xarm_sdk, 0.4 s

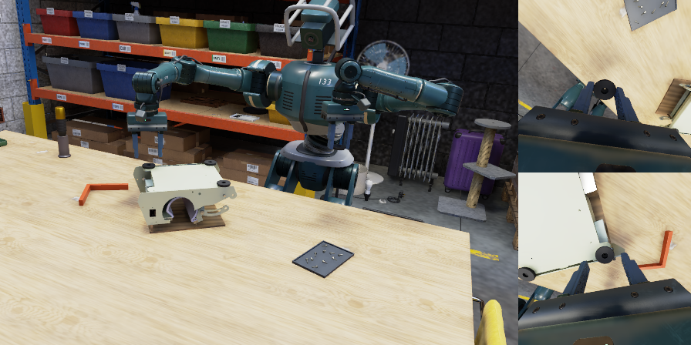R 594 -328 169, 0 0 -100, 65 -76 0, 58. L 409 199 243, 0 0 -100, 61 -79 -1, 38. Base. Camera 1584 458 579, -86 -37 -35, -41 91 6
right.set_servo_cartesian([593.9, -327.7, 169.4, -179.9, -0.1, 40.2])
right.set_gripper_position(447)
left.set_servo_cartesian([408.9, 199.5, 243.3, -179.7, 0.1, 37.4])
left.set_gripper_position(295)
base.move(0.0, 0.0, 0.0)

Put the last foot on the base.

right.set_servo_cartesian([584.6, -322.0, 172.3, -179.9, -0.1, 43.7])
left.set_servo_cartesian([408.8, 199.4, 243.4, -179.7, 0.1, 37.4])
left.set_gripper_position(7)
base.move(0.0, 0.2, 0.0)
